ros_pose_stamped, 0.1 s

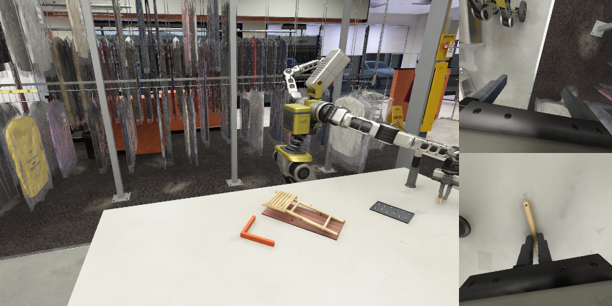R 364 -655 21, 1 0 -100, 45 -89 0, 10. L 360 439 416, 0 0 -100, -1 100 0, 110. Base. Camera -857 -1432 630, 22 91 -34, 97 -24 -2
right_pose: {position: {x: 0.3635, y: -0.6545, z: 0.0210}, orientation: {x: -0.973, y: -0.231, z: -0.003, w: 0.001}}
right_gripper: {position: 0.0104}
left_pose: {position: {x: 0.3603, y: 0.4387, z: 0.4165}, orientation: {x: 0.004, y: -1.000, z: -0.001, w: 0.001}}
left_gripper: {position: 0.1100}
base: {forward: 0.0000, left: 0.0000, turn_left: 0.000}

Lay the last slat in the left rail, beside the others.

right_pose: {position: {x: 0.3635, y: -0.6546, z: 0.0363}, orientation: {x: -0.973, y: -0.231, z: -0.004, w: 0.001}}
right_gripper: {position: 0.0082}
left_pose: {position: {x: 0.3603, y: 0.4388, z: 0.4164}, orientation: {x: 0.004, y: -1.000, z: -0.001, w: 0.001}}
base: {forward: -0.0001, left: 0.0000, turn_left: 0.000}
